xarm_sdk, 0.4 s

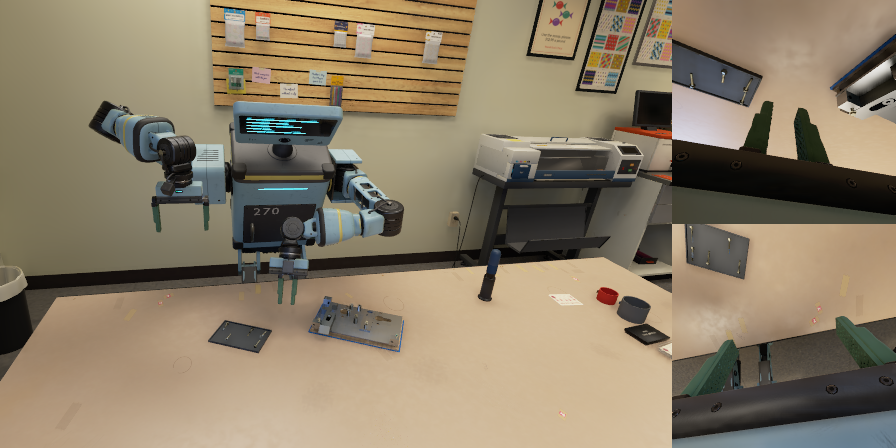R 415 -311 292, 0 0 -100, 0 -100 0, 110. L 509 -37 86, 49 -14 -86, 26 96 0, 25. Base. Camera 1464 -206 731, -88 28 -38, 27 96 7
right.set_servo_cartesian([415.3, -311.2, 291.6, 179.8, -0.1, 0.0])
right.set_gripper_position(850)
left.set_servo_cartesian([508.6, -37.2, 85.6, -179.7, 30.6, 164.9])
left.set_gripper_position(196)
base.move(0.0, 0.0, 0.0)

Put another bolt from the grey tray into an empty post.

right.set_servo_cartesian([415.4, -311.1, 291.5, 179.9, -0.1, 0.0])
left.set_servo_cartesian([518.5, -123.3, 58.2, -180.0, 43.7, 149.9])
base.move(0.0, -0.2, 0.0)
